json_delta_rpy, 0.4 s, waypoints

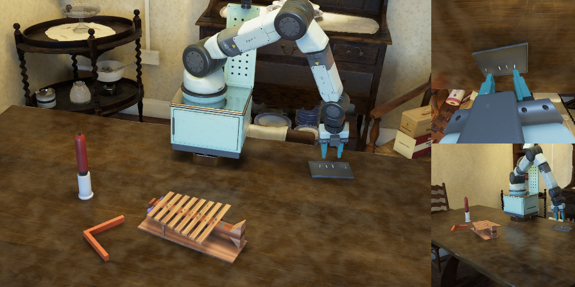R 15 436 83, -25 6 -97, 16 -98 -11, 42. Camera 1684 339 1072, -84 -16 -51, -21 98 4

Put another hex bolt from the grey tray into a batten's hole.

{"arm": {"position": {"x": -51.2, "y": 52.7, "z": -39.1}, "rotation": {"roll": 4.2, "pitch": -12.6, "yaw": -0.2}}}
